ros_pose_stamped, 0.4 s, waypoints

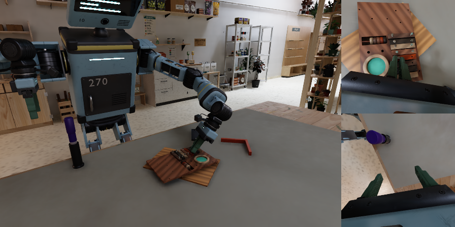R 338 -331 282, 0 0 -100, 100 -7 0, 85. L 555 213 49, -23 -54 -81, -92 39 1, 6. Base. Camera 1142 -281 472, -80 51 -31, 55 83 -3
right_pose: {position: {x: 0.3380, y: -0.3309, z: 0.2820}, orientation: {x: -0.732, y: -0.681, z: 0.001, w: 0.001}}
right_gripper: {position: 0.0852}
left_pose: {position: {x: 0.5546, y: 0.2133, z: 0.0489}, orientation: {x: 0.527, y: -0.791, z: 0.169, w: 0.260}}
left_gripper: {position: 0.0062}
base: {forward: 0.0000, left: 0.0000, turn_left: 0.000}

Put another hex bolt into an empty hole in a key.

right_pose: {position: {x: 0.3378, y: -0.3308, z: 0.2819}, orientation: {x: -0.732, y: -0.681, z: 0.001, w: 0.001}}
left_pose: {position: {x: 0.5546, y: 0.2134, z: 0.0463}, orientation: {x: 0.528, y: -0.791, z: 0.167, w: 0.259}}
left_gripper: {position: 0.0002}
base: {forward: -0.0001, left: 0.0001, turn_left: 0.000}
